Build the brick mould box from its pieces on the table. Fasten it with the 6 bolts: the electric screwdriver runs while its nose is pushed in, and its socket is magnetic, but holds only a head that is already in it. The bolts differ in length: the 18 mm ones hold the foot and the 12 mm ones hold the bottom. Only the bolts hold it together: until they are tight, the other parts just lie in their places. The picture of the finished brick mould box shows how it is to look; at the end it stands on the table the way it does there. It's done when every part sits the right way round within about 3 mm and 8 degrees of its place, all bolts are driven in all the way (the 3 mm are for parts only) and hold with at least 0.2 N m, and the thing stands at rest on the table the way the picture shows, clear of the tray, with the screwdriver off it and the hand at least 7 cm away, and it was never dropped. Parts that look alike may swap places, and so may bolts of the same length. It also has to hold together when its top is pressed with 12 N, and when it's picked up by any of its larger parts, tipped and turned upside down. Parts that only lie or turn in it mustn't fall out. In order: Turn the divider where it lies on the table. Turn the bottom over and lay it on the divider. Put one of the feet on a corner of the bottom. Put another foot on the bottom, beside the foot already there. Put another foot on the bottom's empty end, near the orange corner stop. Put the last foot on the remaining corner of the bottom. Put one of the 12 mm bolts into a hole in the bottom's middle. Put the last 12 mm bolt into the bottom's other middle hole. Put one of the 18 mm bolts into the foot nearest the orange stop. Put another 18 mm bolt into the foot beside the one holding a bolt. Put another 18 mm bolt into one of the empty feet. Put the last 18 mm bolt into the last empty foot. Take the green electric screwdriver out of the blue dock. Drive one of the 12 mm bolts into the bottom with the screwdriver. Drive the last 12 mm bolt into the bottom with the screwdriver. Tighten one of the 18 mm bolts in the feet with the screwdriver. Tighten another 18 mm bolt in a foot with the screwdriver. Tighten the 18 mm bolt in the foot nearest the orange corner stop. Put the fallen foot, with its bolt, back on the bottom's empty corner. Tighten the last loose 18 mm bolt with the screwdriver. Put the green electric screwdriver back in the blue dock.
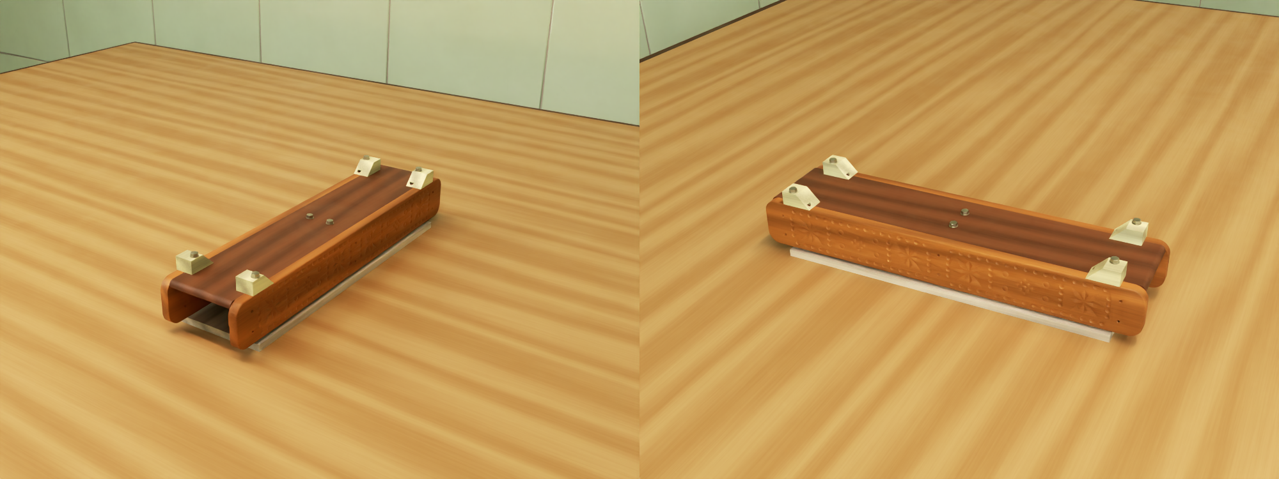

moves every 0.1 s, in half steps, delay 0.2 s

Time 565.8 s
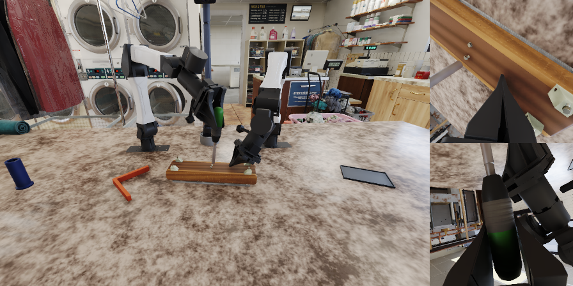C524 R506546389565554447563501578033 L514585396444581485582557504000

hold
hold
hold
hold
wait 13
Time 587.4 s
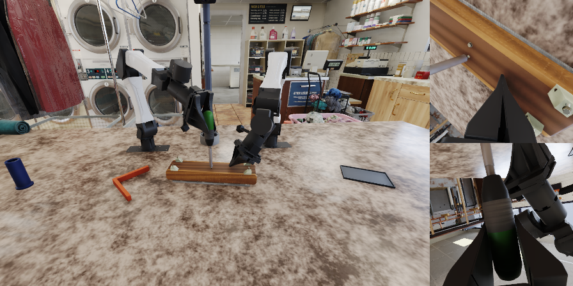C524 R500550392571541442564500577033 L514585396444581485582557504000

R463604528
hold
hold
hold
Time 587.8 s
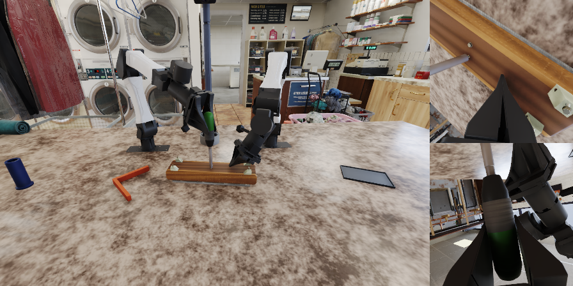C524 R500551392570541442564499577033 L514585396444581485582557504000

hold
hold
hold
hold
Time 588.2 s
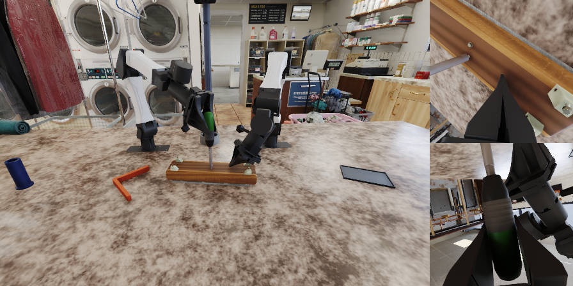C524 R500551392570541442564499577033 L514585396444581485582557504000

hold
hold
hold
hold
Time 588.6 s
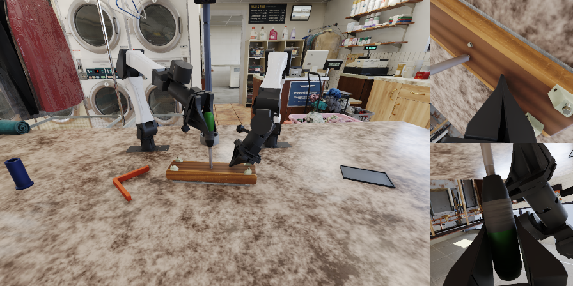C524 R500551392570541442564499577033 L514585396444581485582557504000

hold
hold
hold
hold
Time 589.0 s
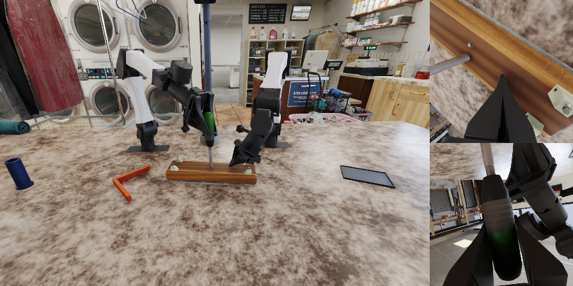C524 R500551392570541442564499577033 L514585396444581485582557504000

hold
hold
hold
hold
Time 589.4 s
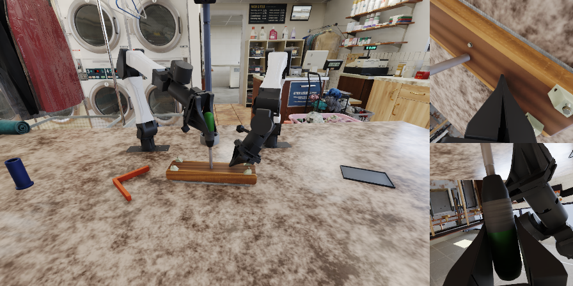C524 R500551392570541442564499577033 L514585396444581485582557504000

hold
hold
hold
hold
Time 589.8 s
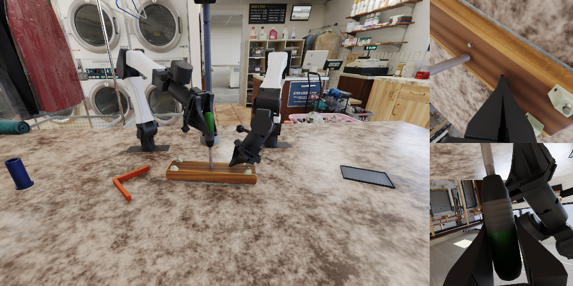C524 R500551392570542442564499577033 L514585396444581485582557504000

hold
hold
hold
hold
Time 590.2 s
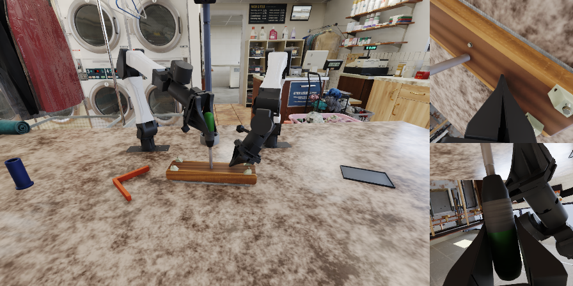C524 R500551392570542442564499577033 L514585396444581485582557504000

hold
hold
hold
hold
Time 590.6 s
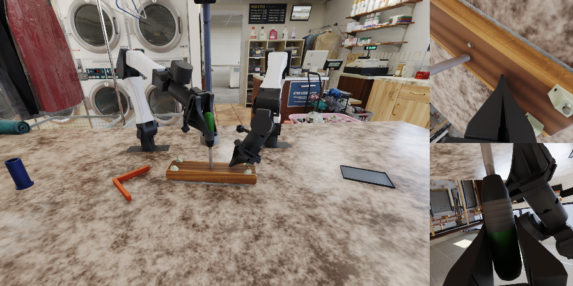C524 R500551392570542442564499577033 L514585396444581485582557504000

hold
hold
hold
hold
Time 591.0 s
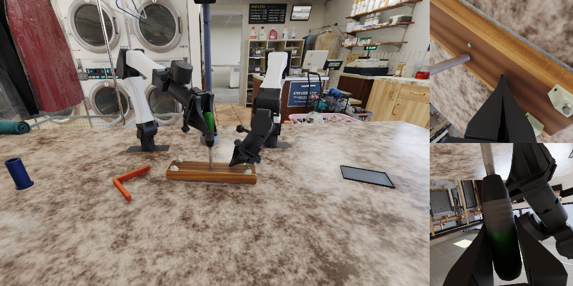C524 R500551392570542442564499577033 L514585396444581485582557504000

hold
hold
hold
hold
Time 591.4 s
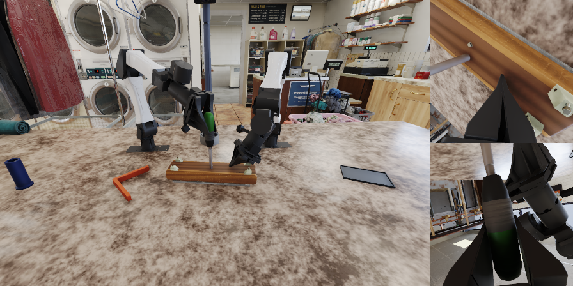C524 R500551392570542442564499577033 L514585396444581485582557504000

hold
hold
hold
hold
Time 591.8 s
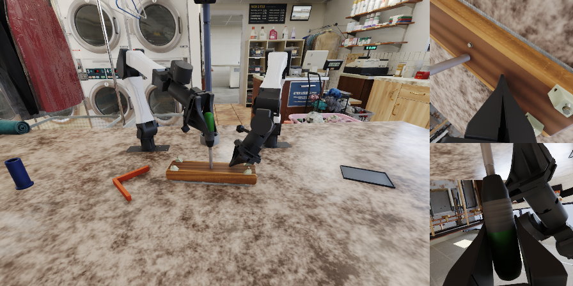C524 R500551392570542442564499577033 L514585396444581485582557504000

hold
R461606531529502532500
R458612532530502533500
R455614532
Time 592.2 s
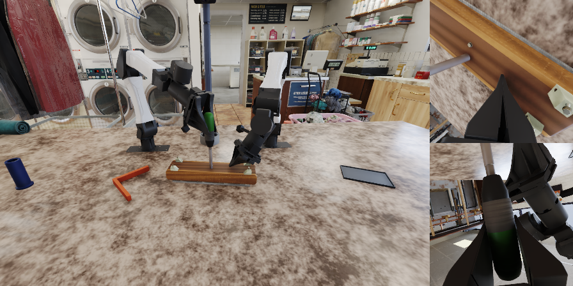C524 R500551392570542442564499577033 L514585396444581485582557504000

R455614532
R458612532
hold
hold
